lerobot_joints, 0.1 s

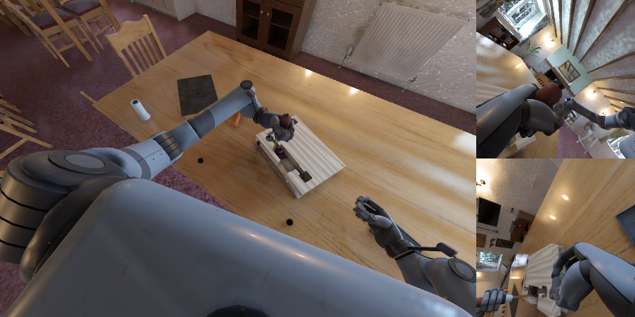R joints -49 53 11 124 132 -29 27, 359 -287 121, 36 93 1, 77 -29 -57, 0, tips 18 39 107, 24 50 109, 6 43 72, -13 41 64. L joints 32 25 -28 78 129 -89 6, 436 -18 216, -90 -42 4, -43 90 -2, 0, tips 38 -59 105, 24 -37 71, 6 -35 70, -12 -32 65. Torso joints 672. Base. Head 21 62. Camera 109 23 648, 44 17 -88, 36 -93 0
{"right_j1.pos": -49.1, "right_j2.pos": 53.0, "right_j3.pos": 10.7, "right_j4.pos": 123.9, "right_j5.pos": 131.8, "right_j6.pos": -28.7, "right_j7.pos": 27.0, "right_grip.pos": 0, "right_thumb_x.pos": 17.6, "right_thumb_y.pos": 39.2, "right_thumb_z.pos": 107.4, "right_index_x.pos": 24.2, "right_index_y.pos": 50.0, "right_index_z.pos": 108.7, "right_middle_x.pos": 5.6, "right_middle_y.pos": 43.5, "right_middle_z.pos": 72.4, "right_ring_x.pos": -13.2, "right_ring_y.pos": 40.6, "right_ring_z.pos": 64.2, "left_j1.pos": 31.7, "left_j2.pos": 24.6, "left_j3.pos": -28.3, "left_j4.pos": 78.1, "left_j5.pos": 128.9, "left_j6.pos": -88.6, "left_j7.pos": 5.6, "left_grip.pos": 0, "left_thumb_x.pos": 38.3, "left_thumb_y.pos": -59.0, "left_thumb_z.pos": 104.6, "left_index_x.pos": 24.0, "left_index_y.pos": -36.6, "left_index_z.pos": 70.9, "left_middle_x.pos": 5.6, "left_middle_y.pos": -35.5, "left_middle_z.pos": 69.9, "left_ring_x.pos": -12.4, "left_ring_y.pos": -31.7, "left_ring_z.pos": 65.3, "t1.pos": 672.2, "forward.pos": 0.0, "left.pos": 0.0, "turn_left.pos": 0.0, "pan.pos": 21.0, "tilt.pos": 62.2}

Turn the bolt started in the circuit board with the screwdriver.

{"right_j1.pos": -49.0, "right_j2.pos": 53.1, "right_j3.pos": 10.6, "right_j4.pos": 123.9, "right_j5.pos": 131.8, "right_j6.pos": -28.6, "right_j7.pos": 27.1, "right_grip.pos": 0, "right_thumb_x.pos": 17.8, "right_thumb_y.pos": 39.6, "right_thumb_z.pos": 107.2, "right_index_x.pos": 24.2, "right_index_y.pos": 49.6, "right_index_z.pos": 108.4, "right_middle_x.pos": 5.6, "right_middle_y.pos": 43.5, "right_middle_z.pos": 71.8, "right_ring_x.pos": -13.2, "right_ring_y.pos": 40.6, "right_ring_z.pos": 64.3, "left_j1.pos": 32.0, "left_j2.pos": 24.5, "left_j3.pos": -28.3, "left_j4.pos": 77.9, "left_j5.pos": 128.6, "left_j6.pos": -88.9, "left_j7.pos": 4.9, "left_grip.pos": 0, "left_thumb_x.pos": 36.5, "left_thumb_y.pos": -64.4, "left_thumb_z.pos": 101.9, "left_index_x.pos": 24.0, "left_index_y.pos": -43.6, "left_index_z.pos": 55.9, "left_middle_x.pos": 6.6, "left_middle_y.pos": -45.4, "left_middle_z.pos": 57.9, "left_ring_x.pos": -13.4, "left_ring_y.pos": -42.9, "left_ring_z.pos": 51.4, "t1.pos": 672.2, "forward.pos": 0.0, "left.pos": 0.0, "turn_left.pos": 0.0, "pan.pos": 21.0, "tilt.pos": 62.2}
